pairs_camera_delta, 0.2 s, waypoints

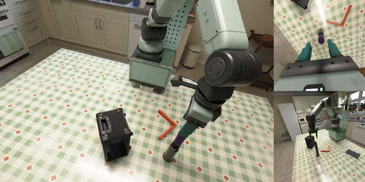R 158 108 434, -14 69 71, 45 -60 67, 56. Camera 651, 9 -71 -70

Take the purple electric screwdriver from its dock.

position x=+10 y=+13 z=+13 rotation rx=-1.6 ry=+2.2 rz=-2.4
